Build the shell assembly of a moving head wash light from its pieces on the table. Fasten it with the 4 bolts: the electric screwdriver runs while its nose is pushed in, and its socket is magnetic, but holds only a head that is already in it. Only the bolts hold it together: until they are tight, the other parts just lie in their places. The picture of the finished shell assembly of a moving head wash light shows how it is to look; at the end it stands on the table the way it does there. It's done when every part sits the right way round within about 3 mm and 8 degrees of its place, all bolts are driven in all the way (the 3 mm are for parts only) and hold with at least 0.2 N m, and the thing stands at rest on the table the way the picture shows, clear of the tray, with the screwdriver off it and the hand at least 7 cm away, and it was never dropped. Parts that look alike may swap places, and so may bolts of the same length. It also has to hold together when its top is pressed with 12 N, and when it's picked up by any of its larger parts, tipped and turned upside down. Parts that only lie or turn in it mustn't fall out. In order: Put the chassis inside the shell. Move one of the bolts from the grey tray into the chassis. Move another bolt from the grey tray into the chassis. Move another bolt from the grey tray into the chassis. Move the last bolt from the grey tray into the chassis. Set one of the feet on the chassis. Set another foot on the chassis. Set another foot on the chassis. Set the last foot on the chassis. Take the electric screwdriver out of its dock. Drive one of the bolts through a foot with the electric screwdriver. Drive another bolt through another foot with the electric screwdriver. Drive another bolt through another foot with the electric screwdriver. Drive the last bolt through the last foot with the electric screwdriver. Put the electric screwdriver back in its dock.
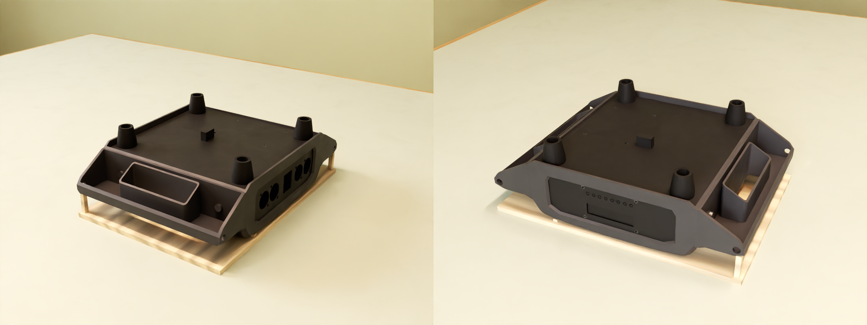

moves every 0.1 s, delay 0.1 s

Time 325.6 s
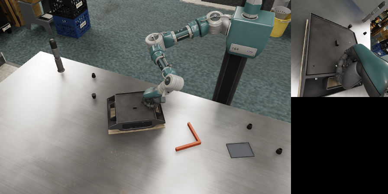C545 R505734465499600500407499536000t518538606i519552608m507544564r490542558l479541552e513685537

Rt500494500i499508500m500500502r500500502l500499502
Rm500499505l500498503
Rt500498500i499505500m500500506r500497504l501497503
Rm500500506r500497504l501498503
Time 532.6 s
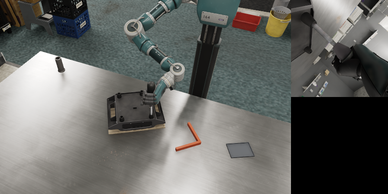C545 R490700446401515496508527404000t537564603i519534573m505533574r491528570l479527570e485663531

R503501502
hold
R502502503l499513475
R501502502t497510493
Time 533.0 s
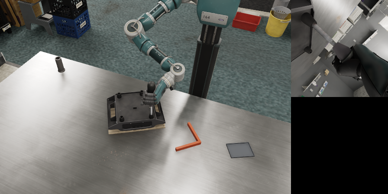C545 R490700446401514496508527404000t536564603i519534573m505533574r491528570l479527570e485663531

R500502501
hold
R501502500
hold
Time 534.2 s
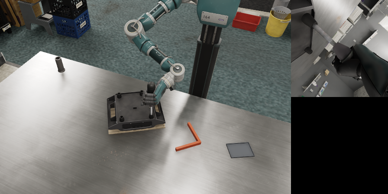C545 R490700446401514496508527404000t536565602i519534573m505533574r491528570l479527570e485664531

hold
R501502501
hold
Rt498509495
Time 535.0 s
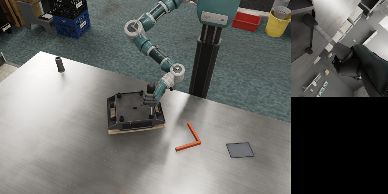C545 R490701446401514496508527404000t537564603i519534573m505533574r491528570l479527570e485664531

R501503502
R501503501
Rt497510493
hold
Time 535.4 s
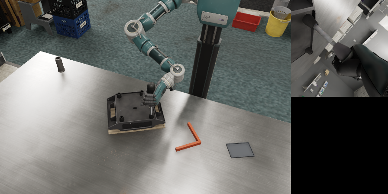C545 R490701446401515496508527404000t537564603i519534573m506533574r491528570l479527570e486664531

hold
R501503501
hold
hold
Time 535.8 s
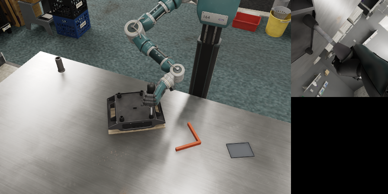C545 R490701446401515496508527404000t537565602i519534573m506533573r491528570l479527570e486664531

hold
Rm500509478
R502503501
hold
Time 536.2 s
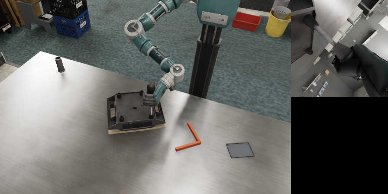C545 R490701446401515496508527404000t537565602i519534573m506532573r491528570l479527570e485664532

Rm500509479
R501503501t497509495
hold
hold
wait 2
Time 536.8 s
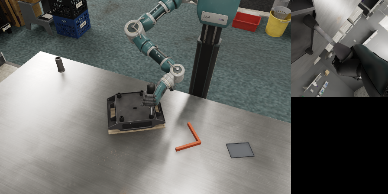C545 R490701446401515496508527404000t537565603i519534573m506532573r491528570l479527570e486664531

Rm500509480
hold
hold
Rt497510494
Rm499509480
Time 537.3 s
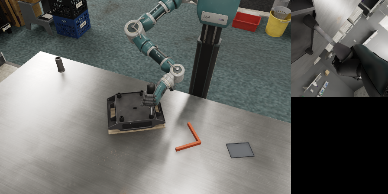C545 R490701446401515496508527404000t537564603i519534573m506532573r491528570l479527570e486664531

hold
hold
Rm500509481
Rt497510493l498513475
hold
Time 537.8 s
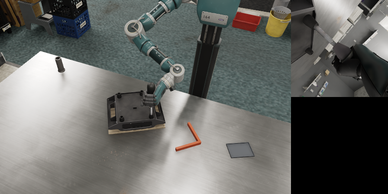C545 R490701446401515496508527404000t537564603i519534573m505532573r491528570l479527570e486664531

hold
hold
Rm500510481
Rr499512480
Ri502508480
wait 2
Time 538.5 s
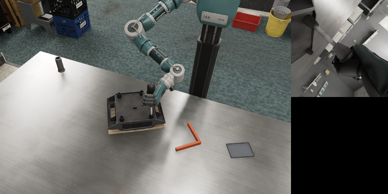C545 R490701446401515496508527404000t537565602i519534573m505533574r492528570l479527570e486664531

Rl499513475
hold
hold
hold
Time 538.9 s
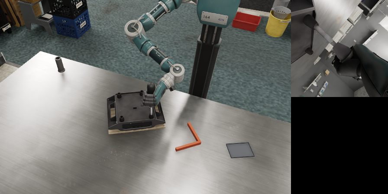C545 R490701446401515496508527404000t537565602i520534573m505533574r492528570l479527570e486664531

hold
hold
hold
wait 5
Rt497509495
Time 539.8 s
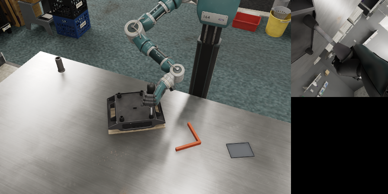C545 R490701446401515496508527404000t537565602i520534573m505533574r492528570l479527570e486664531

hold
Rm500508480
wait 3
R502499501
R502494501
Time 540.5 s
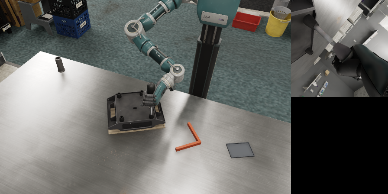C545 R490701446401515496508527404000t537564603i520534573m505533574r492528570l479527570e486664531

R502488500t497510494
R503482500
R502475500500499500500i501508480
R500477500501498498500m501508479
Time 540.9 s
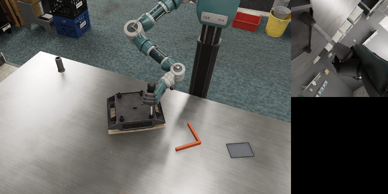C545 R491698446401514496507527404000t537564603i520534573m505533574r492528570l479527570e485663531

R497486498504494495500
R495495496507491493500
R493502495508489491500t496510493r498512481e486485513
R493505494508487490500
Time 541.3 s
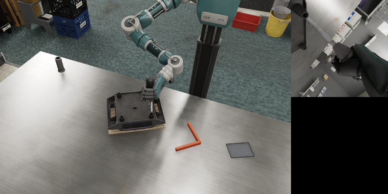C545 R489692445402519490516532407000t537565603i519534573m506533574r492528570l479527570e481659534

R493506495509486489500m500508479
R494507497510487489500
R495507497509487489500
R496508496509486489500
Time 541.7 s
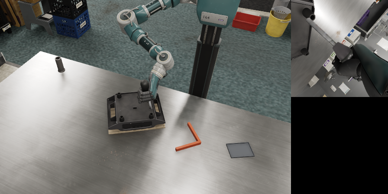C545 R486696442409534476538540417000t536565602i519534573m506533574r491528570l479527570e476653540

R497509496509486489500
R498509496509487489500t497509494l498513475
R499509496510487489500
R501509497510487489500
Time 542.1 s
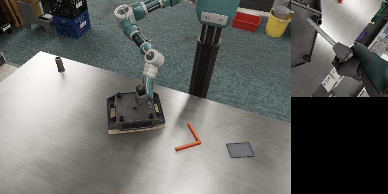C545 R485701440421551465558544431000t536565602i519534573m506532573r491528570l479527570e473649543

R502509497509487489500
R503511498509487490500
R504511498509486490500m499509480
R505512499510486489500
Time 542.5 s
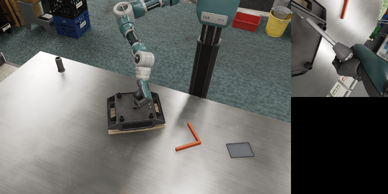C545 R485706438436566460575543450000t536565602i519534573m506532573r491528570l479527570e472645543

R507511500510487489500e505499488
R509511500509487489500
R509513501509487490500m500509481
R509515501510487490500t498509495l499513475
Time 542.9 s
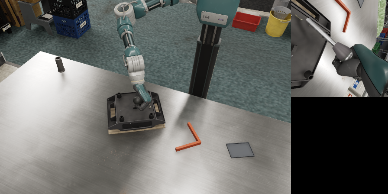C545 R488712437455579459589536471000t536565602i519534573m505532573r491528570l479527570e474645539

R508518501509488491500
R508520501507490492500
R506519502504494495500
R504513502502497498500t497509494
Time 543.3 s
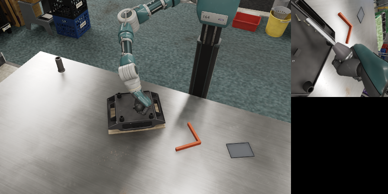C545 R491721437472589463596527491000t537565602i519534573m506532573r491528570l479527570e479650533

R503507502
hold
Rm499510482
hold
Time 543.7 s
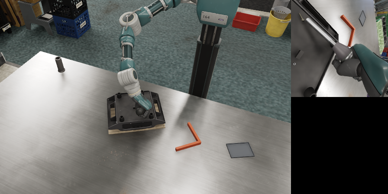C545 R492725437474590464597525494000t537565602i519534573m505532573r491528570l479527570e481653531

hold
hold
hold
hold
hold
Rm500510482
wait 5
Ri502508480
hold
hold
hold
Rm500510483
Rl498513475
hold
Rm499510483
hold
hold
hold
Rt496509495r499512481
hold
Rl499513475
hold
hold
hold
Rm500510483
Rt497509494
R500499500
R497500499
R497502499
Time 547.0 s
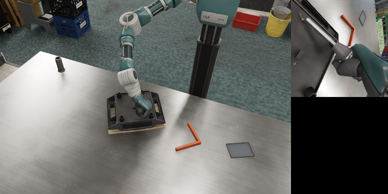C545 R492725437474590464597525494000t536565602i520534573m506532573r492528570l479527570e481653531

R499503500500500501500
R501504502
R503503503
R503502503
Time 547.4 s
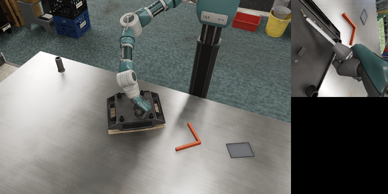C545 R490727437474589464596526494000t536565602i520534573m506532573r492528570l479527570e481654530

R502502503
R502501503
R502499503
R503499504501500500500
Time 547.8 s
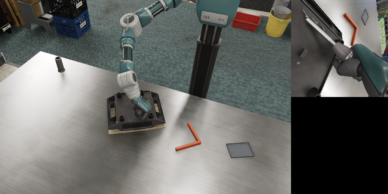C545 R491728438473589464596526494000t536565602i520534573m506532573r492528570l479527570e481655531

R503500507502500499500t498509494
R504501510503500499500e498498501
R503500511i501508480
R503499511l498513475
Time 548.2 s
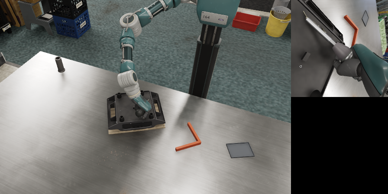C545 R492729440474590466597525494000t537565602i520534573m506532573r492528570l479527570e481654532

R504499511501500499500
R504499511
R505499510501500500500
R504499510501500500500
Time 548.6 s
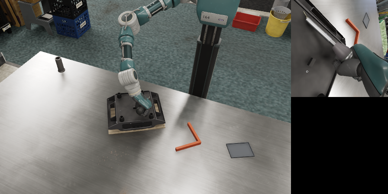C545 R492730445475591467597525495000t537565602i519534573m506532573r492528570l479527570e478654535

R503498511
R503498511t497509495
R503498511
R502498511
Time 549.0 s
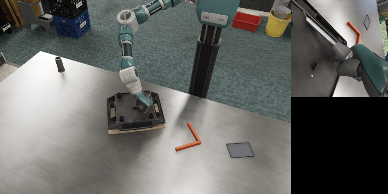C545 R493730449475591468597525495000t537565602i519534573m506532573r492528570l479527570e476653539

R502498511m499510483r498512481l499513475
R501498511
R501498512
R501498510
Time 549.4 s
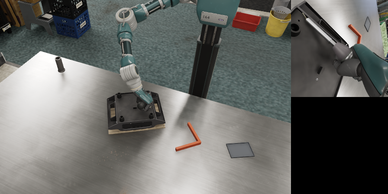C545 R493730453475591468597525495000t537565603i519534573m505532573r491528570l479527570e475653543

R501498507
R502498503501501502500
R500499502502503505500e499494496
R499498502503505509500m500510483
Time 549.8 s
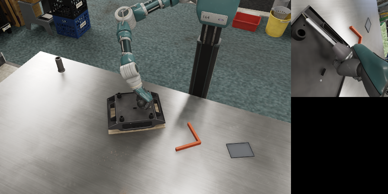C545 R493730455474591468596526494000t537565603i519534573m505532573r491528570l479527570e473653545

R497496503503508513500t496510494i502508480
R496495504504509516500
R495495504504510517500
R495495504504510517500
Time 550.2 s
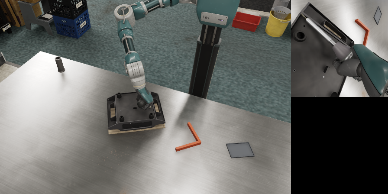C545 R490729457455586475590542486000t536565603i519534573m505532573r491528570l479527570e473648543

R496495504504509517500
R496495504505509517500t497510493
R497494504505509516500
R497493504504510517500
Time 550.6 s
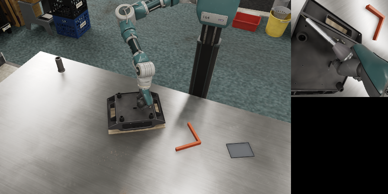C545 R487727458433573488574564478000t536565603i519534573m505532573r491528570l479527570e475646538

R498492505504510517500e510496481
R498492505504509517500
R499493504504509517500
R499494505504510516500
